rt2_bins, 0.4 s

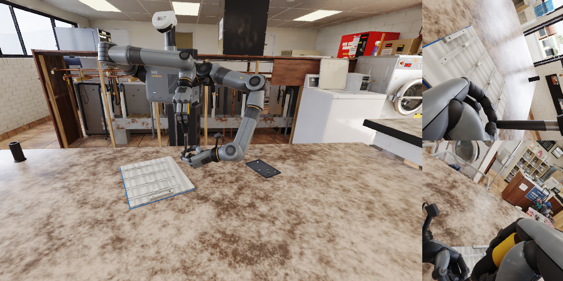R 406 222 1011, 5 2 -100, 100 7 5, 27, tips 17 27 123, 26 70 124, 6 70 124, -14 42 56. L 409 218 860, -53 -85 3, -72 46 53, 0, tips 17 -39 107, 24 -51 109, 6 -44 70, -13 -41 62. Base. Camera 1150 526 1245, -90 -23 -38, -26 97 2

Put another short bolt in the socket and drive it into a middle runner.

0 130 127 128 128 129 140 225 128 128 128 128 128 128 128 128 128 128 128 128 128 128 128 128 128 128 255 128 128 128 128 128 128 128 128 128 128 128 128 128 128 128
